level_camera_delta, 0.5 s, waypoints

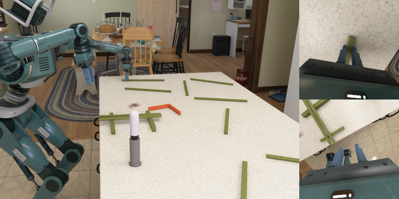R -248 359 1226, 17 98 -2, -10 0 -100, 36. L -163 608 2113, 0 100 -1, 0 1 100, 17. Base. Camera 622, 0 34 94, 100 0 0

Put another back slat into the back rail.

R500500501500500500500 L500440498500501500483 B500500500
